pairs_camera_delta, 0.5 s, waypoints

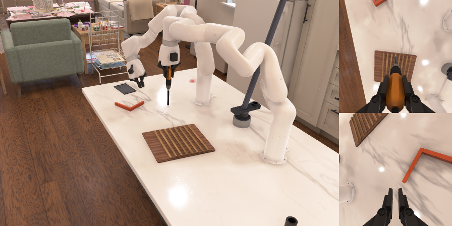R -180 -182 2063, 33 94 1, -91 31 29, 11. L -3 -206 1688, -4 87 50, 89 -20 42, 27. Camera 1740, 2 -87 -49

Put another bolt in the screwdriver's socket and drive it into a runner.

R: position x=-73 y=-60 z=+117 rotation rx=+26.7 ry=+17.6 rz=+9.1 | L: position x=+0 y=-1 z=+0 grip=-25
